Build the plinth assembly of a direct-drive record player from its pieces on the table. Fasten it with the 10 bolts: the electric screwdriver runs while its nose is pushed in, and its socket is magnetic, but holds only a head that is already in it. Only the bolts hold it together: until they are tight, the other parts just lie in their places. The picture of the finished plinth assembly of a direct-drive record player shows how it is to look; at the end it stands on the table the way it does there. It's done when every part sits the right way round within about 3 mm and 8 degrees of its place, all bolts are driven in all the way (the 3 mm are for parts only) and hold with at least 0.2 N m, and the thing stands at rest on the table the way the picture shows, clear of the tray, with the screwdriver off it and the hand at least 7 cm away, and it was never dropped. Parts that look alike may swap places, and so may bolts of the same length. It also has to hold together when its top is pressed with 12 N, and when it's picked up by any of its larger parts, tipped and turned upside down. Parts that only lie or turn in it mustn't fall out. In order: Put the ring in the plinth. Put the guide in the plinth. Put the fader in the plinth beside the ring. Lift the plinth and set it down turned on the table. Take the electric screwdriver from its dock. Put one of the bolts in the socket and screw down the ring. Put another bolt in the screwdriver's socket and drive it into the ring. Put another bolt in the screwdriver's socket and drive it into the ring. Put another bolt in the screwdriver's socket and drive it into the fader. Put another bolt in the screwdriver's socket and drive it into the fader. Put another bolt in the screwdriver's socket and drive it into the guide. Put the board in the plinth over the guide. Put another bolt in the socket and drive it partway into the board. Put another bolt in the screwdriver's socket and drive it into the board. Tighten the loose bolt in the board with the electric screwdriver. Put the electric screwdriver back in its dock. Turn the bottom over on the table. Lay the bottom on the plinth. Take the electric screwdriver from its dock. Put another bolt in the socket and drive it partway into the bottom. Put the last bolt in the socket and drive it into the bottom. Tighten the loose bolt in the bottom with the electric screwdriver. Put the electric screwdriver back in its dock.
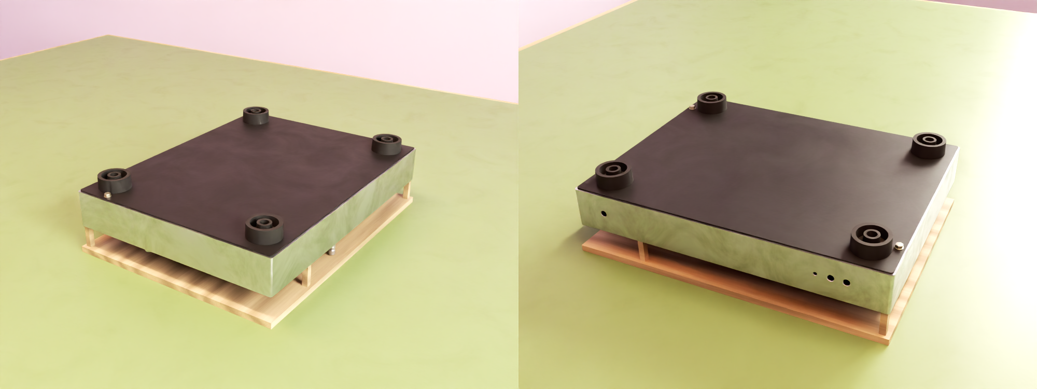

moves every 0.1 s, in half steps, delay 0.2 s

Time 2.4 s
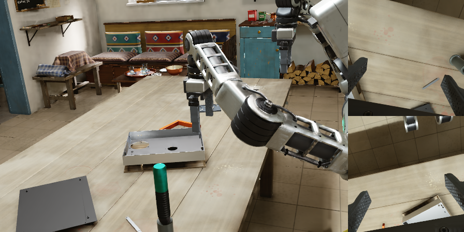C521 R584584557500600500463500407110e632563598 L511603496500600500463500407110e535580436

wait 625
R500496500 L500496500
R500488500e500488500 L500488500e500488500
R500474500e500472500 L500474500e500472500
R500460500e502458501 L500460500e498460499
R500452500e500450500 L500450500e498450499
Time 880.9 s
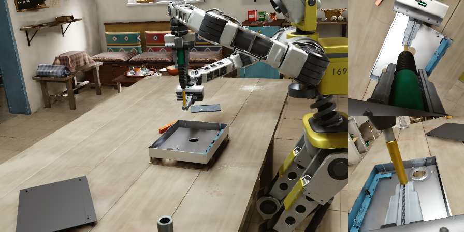C521 R501632612475529408403500526002e578603695 L501591612500600500599500483031e527547545

hold
L500498500
hold
hold
hold
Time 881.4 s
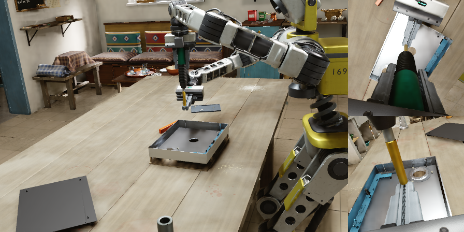C521 R501632612475529408403500526002e578603695 L501591612500600501599500483031e527546545

hold
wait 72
R500500500500500500515
R500500500500500500507
hold
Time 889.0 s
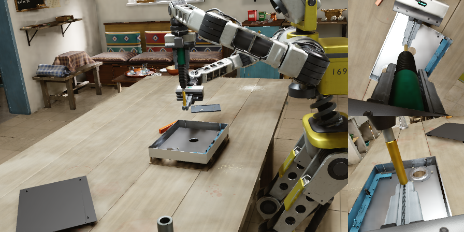C521 R501632612475529408403500526017e578603695 L501591612500600500599500483031e527546545

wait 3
R501500503 L501496498
R507500519 L501486494
R512502539502504496500 L502482483
R519510558510510489500 L506500456
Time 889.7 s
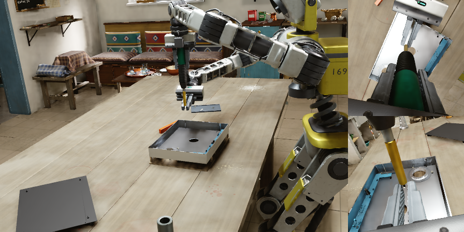C521 R501632612475529408403500526007e578603695 L501591612500600500599500483031e527546545

R522520569519514485500 L509522431
R523524573522518482500 L509534416
R523526576524520478500 L511536412
R526526579524520478500 L513536413498500499500
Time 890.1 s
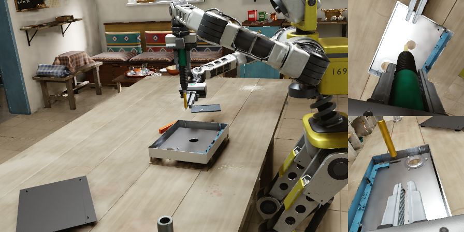C521 R505635626471540413406505534007e588596702 L502593601500600501599500483031e524546529

R527524577524520478500 L513534413
R527524577525520476500 L512532415e509512416
R527524577525520476500 L510532414
R529524578524520478500 L510532418
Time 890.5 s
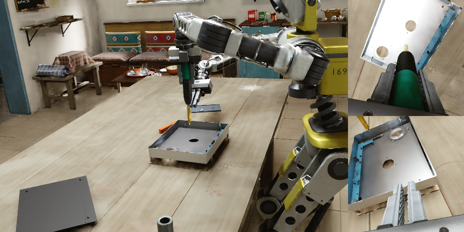C521 R510640640467557425413512548007e594590705 L505600584500600500599500483031e523549514

R532524577524520478500 L511530426
R533524580524520478500 L508524446
R532526582524520478500 L506522465
R530526581524520478500 L503522484
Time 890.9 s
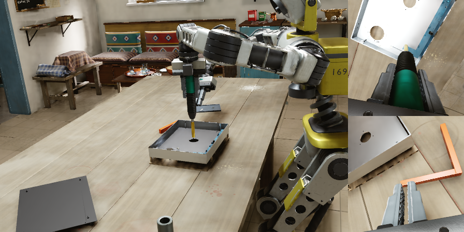C521 R517645657468575442424516563007e602585708 L507608566500600500599500483031e527553497

R531524579524520478500 L501522494
R533522580525520476500 L501520498
R535522579525520476504 L501520498e500502500
R535524579526520479500 L500516500
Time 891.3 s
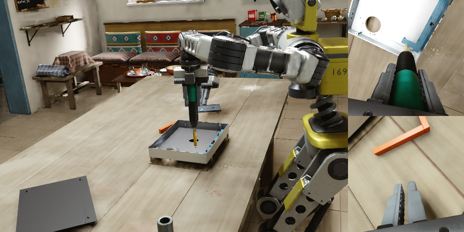C521 R525651677475590463439515578007e607582708 L507613561500600500599500483031e528557492

R535524579524520478500 L500510500
R535522579524520478500e497492501 L502506501
R532518577524520478500
R530516572523518480500 L500498500
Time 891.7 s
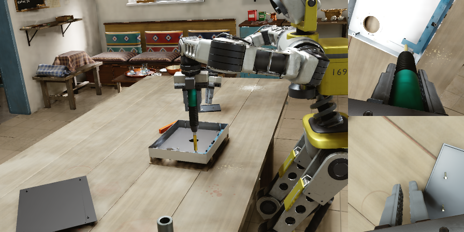C521 R531655692485597481453510588011e609582708 L507617561500600500599500483031e528557492

R527518560519514483500
R514520536511508490500
R503518512
R500512500
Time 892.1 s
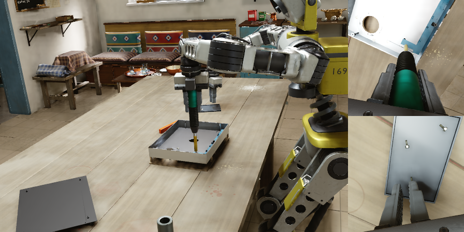C521 R538659708499600498466501594011e607581708 L508617561500600500599500483031e528557492

hold
hold
hold
hold
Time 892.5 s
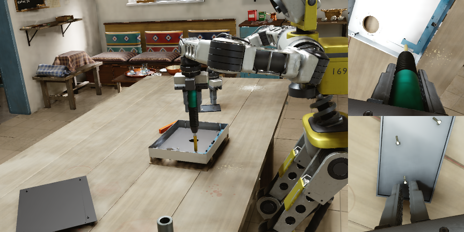C521 R539662709500600500467500594011e606582708 L508617561500600500599500483031e528557492

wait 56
L501500503
hold
L502500501
L500500500
L500500500
hold
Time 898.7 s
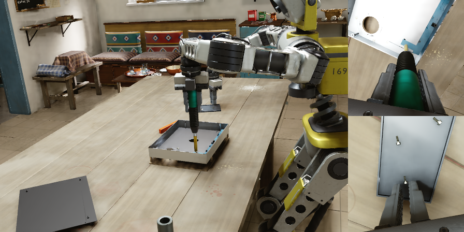C521 R539662709500600500467500594011e606582708 L508618562500600500599500483031e527557493

L500498500
L501498498
hold
L503498499
hold
L501498503
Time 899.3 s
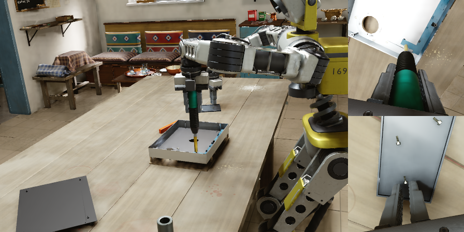C521 R539662709500600500467500594011e606582708 L508618561500600500599500483031e527557492

L499500502
L500502500
hold
L500500500
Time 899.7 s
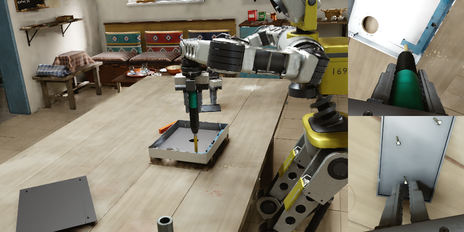C521 R539662709500600500467500594011e606582708 L508618562500600500599500483031e527557493

hold
L498500499
hold
hold
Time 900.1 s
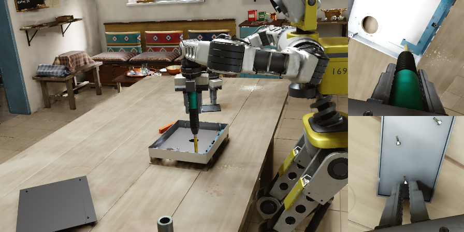C521 R539662709500600500467500594011e606582708 L508619562500600500599500483031e527557492

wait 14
L500500500
L499500502
L498500504
L499500502
L499500497
L502498496
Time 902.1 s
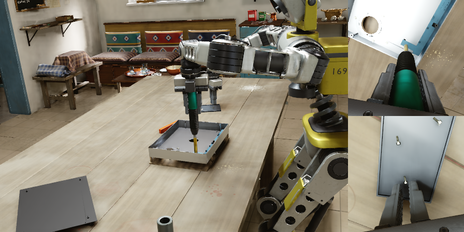C521 R539662709500600500467500594011e606582708 L507619562500600500599500483031e527558493

hold
L504498500
L503500504
L500500504
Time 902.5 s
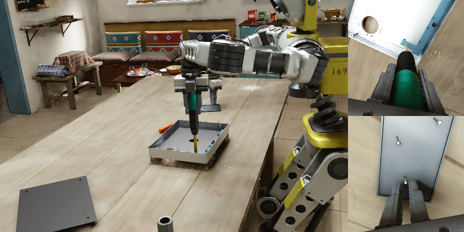C521 R539662709500600500467500594011e606582708 L508619561500600500599500483031e527558492

L498498504
hold
L501500498
hold
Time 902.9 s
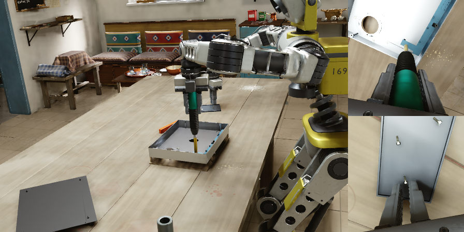C521 R539662709500600500467500594011e606582708 L508619562500600499599500483031e527557493

hold
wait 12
R500502500
R500508500500502500500 L500502500
R500514500 L500506500
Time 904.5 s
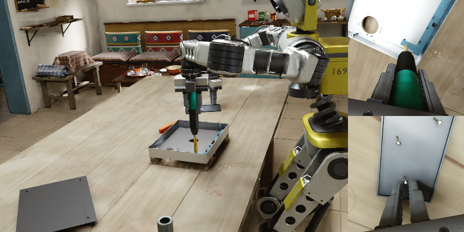C521 R539662709500600500467500594011e606582708 L508619562500600500599500483031e527558493

R498516499500502500500
R498514499 L500506500
R500510500 L500506500
R500508500
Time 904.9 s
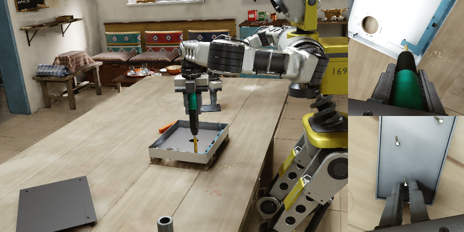C521 R538665709500600500468500595011e605583708 L508620562500600500599500483031e527558493

R500508500 L500506500
R500508500
R500506500 L500506500
R498504499
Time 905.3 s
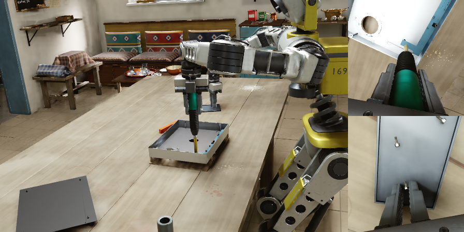C521 R539667709500600500468500595011e605583708 L508620562500600500599500483031e527558493

hold
hold
R499500502500500500489 L500506500
hold
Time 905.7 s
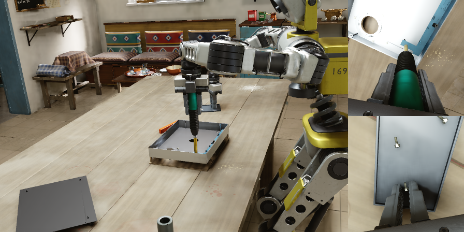C521 R538667709500600500468500595011e605583708 L508620562500600500599500483031e527558493

R500500500 L502506501
hold
hold
L500506500
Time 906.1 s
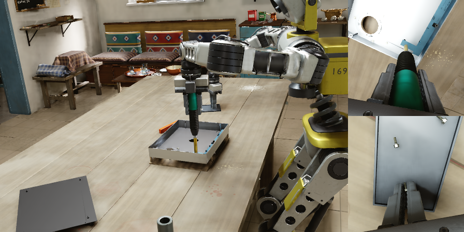C521 R538667709500600500468500595006e605583708 L508620562500600500599500483031e527558493

R500498500
R500488500500496500500
R498482499500488500500 L500506500
R498486499500478500500
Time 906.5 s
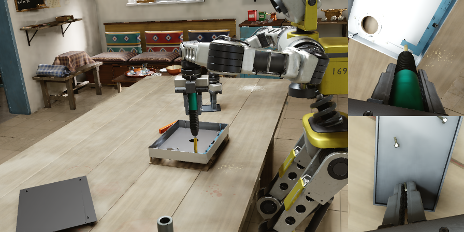C521 R539667709500600500468500595006e605583708 L508620562500600500599500483031e527558493

R500496500500470500500
R500500500500466500500
R500500500500466500500
R500500500500466500500
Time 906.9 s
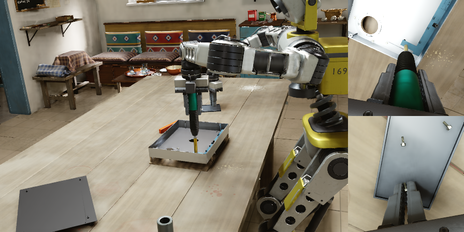C521 R538665709500600500454500589006e605583708 L508620562500600500599500483031e527558493

R500500500500466500500
R500500500500466500500 L501502498
R500502500500468500500 L501500498
R500506500500476500500 L501498498
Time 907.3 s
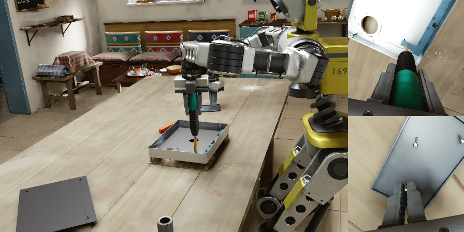C521 R538665709500600500430500572006e606583708 L508620562500600500599500483031e527558493

R500510500500486500500 L500498500
R500514500
R500512500500498500514
R500506500500498500505
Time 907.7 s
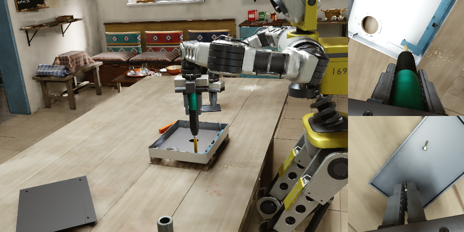C521 R539666709500600500420500560006e605583708 L508620561500600500599500483031e527558492

hold
hold
hold
hold
